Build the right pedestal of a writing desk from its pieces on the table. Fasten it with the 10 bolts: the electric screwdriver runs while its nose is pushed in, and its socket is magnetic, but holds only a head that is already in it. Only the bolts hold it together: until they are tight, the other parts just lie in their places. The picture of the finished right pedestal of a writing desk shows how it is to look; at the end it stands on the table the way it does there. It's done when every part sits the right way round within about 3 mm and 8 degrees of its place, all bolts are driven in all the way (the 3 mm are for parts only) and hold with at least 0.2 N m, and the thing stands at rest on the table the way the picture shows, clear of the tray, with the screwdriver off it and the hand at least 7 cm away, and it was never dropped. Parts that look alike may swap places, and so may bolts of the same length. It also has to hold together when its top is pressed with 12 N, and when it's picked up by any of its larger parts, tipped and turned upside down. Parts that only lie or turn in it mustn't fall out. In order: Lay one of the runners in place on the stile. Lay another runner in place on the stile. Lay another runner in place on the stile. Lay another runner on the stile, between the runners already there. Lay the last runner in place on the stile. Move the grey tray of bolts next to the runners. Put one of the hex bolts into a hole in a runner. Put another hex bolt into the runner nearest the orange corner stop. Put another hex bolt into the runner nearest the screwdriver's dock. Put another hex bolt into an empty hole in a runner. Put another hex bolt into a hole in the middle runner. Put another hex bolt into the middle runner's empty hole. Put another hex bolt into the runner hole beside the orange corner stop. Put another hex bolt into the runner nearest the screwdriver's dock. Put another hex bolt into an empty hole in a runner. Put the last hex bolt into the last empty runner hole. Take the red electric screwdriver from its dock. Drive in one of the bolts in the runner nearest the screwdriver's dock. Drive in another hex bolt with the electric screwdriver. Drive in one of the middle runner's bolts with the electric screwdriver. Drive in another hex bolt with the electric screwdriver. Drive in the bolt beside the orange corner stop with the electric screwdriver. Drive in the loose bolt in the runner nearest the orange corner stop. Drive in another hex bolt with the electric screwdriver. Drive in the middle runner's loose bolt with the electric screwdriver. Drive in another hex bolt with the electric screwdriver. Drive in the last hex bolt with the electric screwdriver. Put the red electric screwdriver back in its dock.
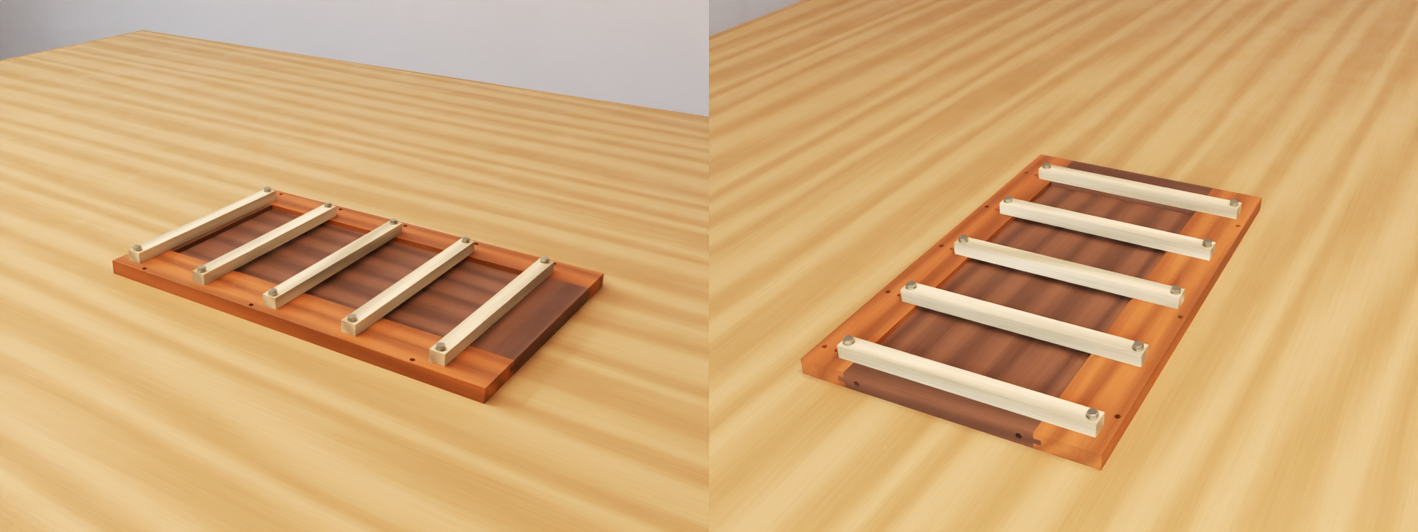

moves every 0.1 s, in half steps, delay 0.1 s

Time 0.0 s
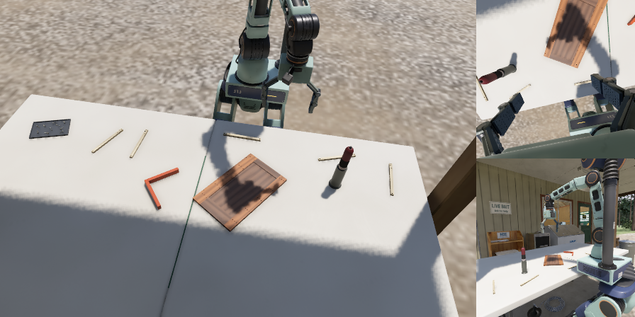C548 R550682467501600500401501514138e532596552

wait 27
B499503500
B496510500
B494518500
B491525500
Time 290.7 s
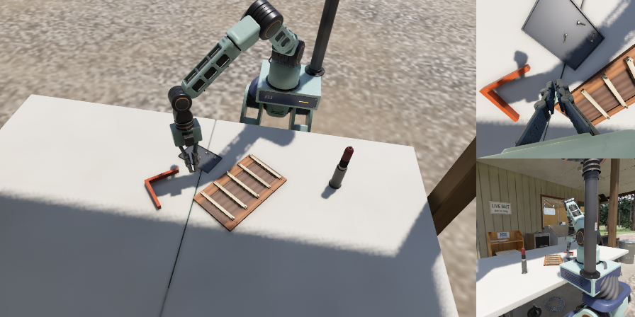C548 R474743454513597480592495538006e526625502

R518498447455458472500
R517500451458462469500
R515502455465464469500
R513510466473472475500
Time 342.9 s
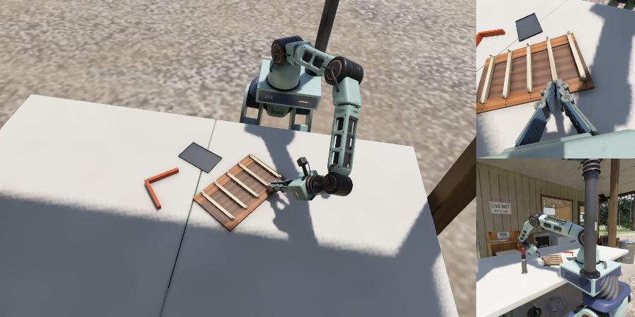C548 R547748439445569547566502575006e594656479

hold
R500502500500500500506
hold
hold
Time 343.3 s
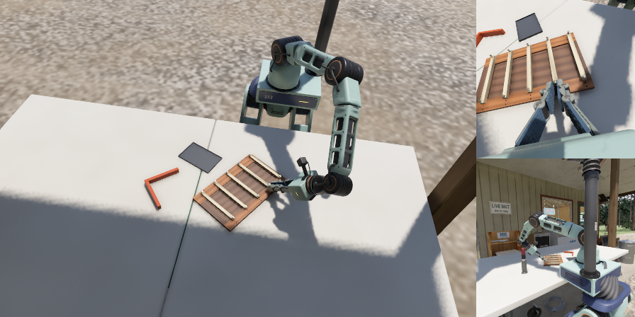C548 R547749439445569547566502575013e594656479

hold
hold
hold
hold
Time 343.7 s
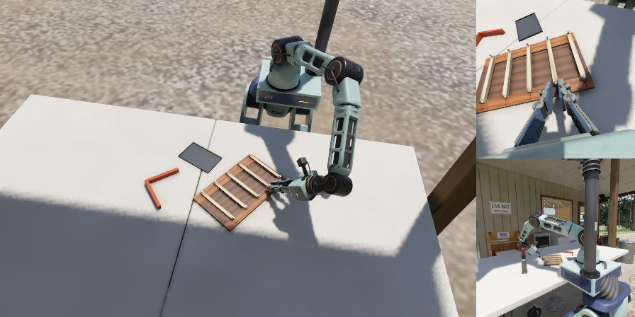C548 R547749439445569547566502575012e594656479

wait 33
R500498500
R500492500
R501484498
R506472496498494499500
R513462490495486496500
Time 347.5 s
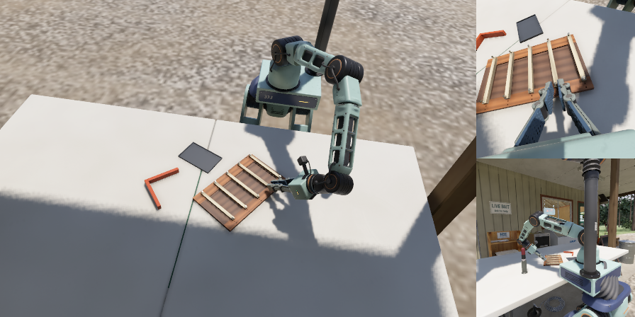C548 R547746439445569547566502575012e594655479

R528458483493474491500
R540462475491462484540
R550466470489452479540
R555470470489446474540
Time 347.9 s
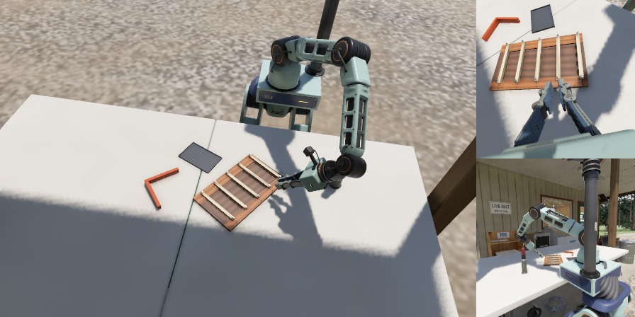C548 R554738435443576530547501588019e597643486

R560470467490440470540
R560470472494440470529
R561470476498442471500
R560470485501442470500
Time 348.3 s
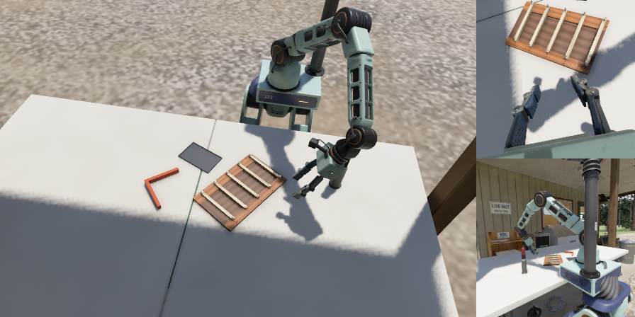C548 R566732428454589501505501600070e595625499

R557472496505442470500
R557472509507442471500
R559472514511442472500
R557470518515442473500
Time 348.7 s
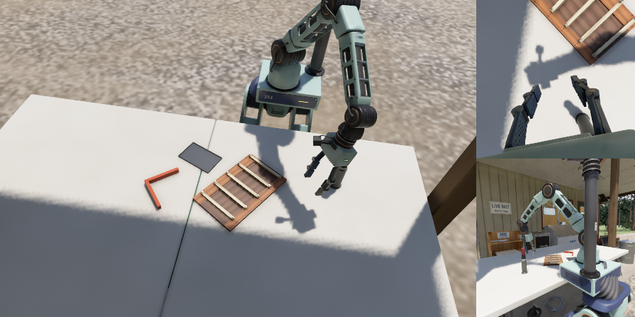C548 R578725428476596489462501592070e585614508

R557472518518444475500
R556476522519448479500
R554486527515458484500
R547496533511470489500
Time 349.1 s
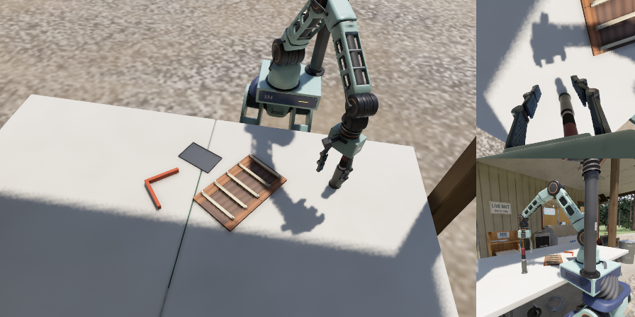C548 R590720432496600495428500569070e577610511

R539508539508484495500
R533514541505494498500
R535516543
R533514541
